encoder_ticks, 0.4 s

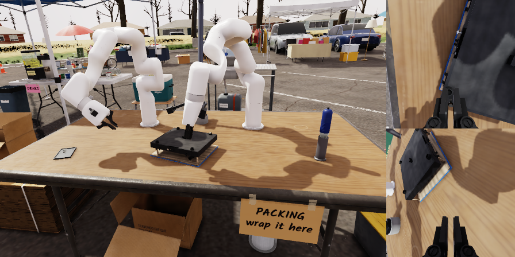R joints 1 12 -32 128 48 80 -88, 441 -368 135, -1 77 -64, 51 -55 -66, 7. L joints 70 26 -48 108 38 55 93, 537 39 146, -1 -22 -98, -100 0 1, 6. Camera 1441 247 524, -91 -19 -36, -19 98 -5
2060,2184,1689,3506,2592,2963,1050,7,2844,2341,1503,3275,2480,2674,3110,6

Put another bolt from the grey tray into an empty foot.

2078,2197,1645,3452,2493,2895,1402,8,2811,2374,1534,3285,2522,2642,3067,0
